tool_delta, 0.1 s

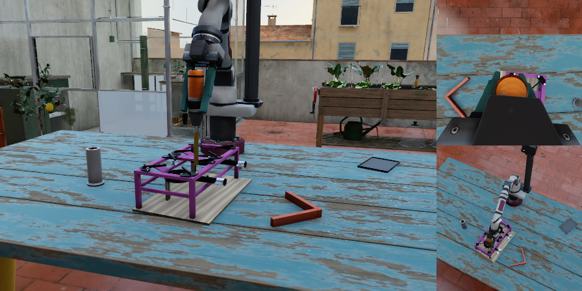R -51 109 785, -16 90 -41, -93 -1 36, 34. Camera 364, 0 24 97, 100 -1 0

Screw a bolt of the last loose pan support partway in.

R500502499500500500466
